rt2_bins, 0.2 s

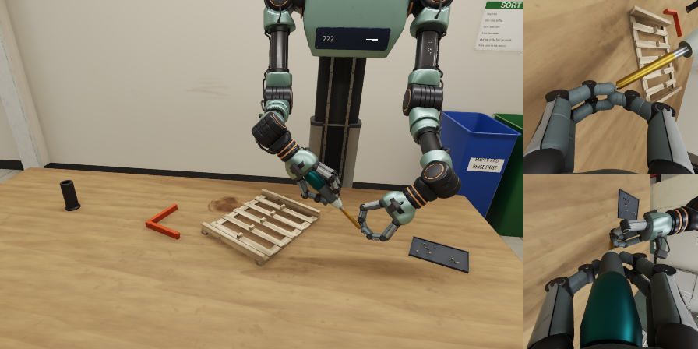R 519 -56 178, 13 71 -70, 19 67 72, 21, tips 0 -20 145, 12 19 146, -12 17 146. L 528 40 83, 1 -71 -71, -65 -54 53, 0, tips 0 4 129, 12 -4 130, -12 -2 130. Base. Camera 1306 -138 605, -90 -11 -43, -13 99 1

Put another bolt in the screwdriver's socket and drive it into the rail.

0 128 128 128 128 128 128 242 128 128 128 128 126 127 128 128 128 128 128 128 128 128 128 255 128 128 128 128 129 127 128 128 128 128 128 128
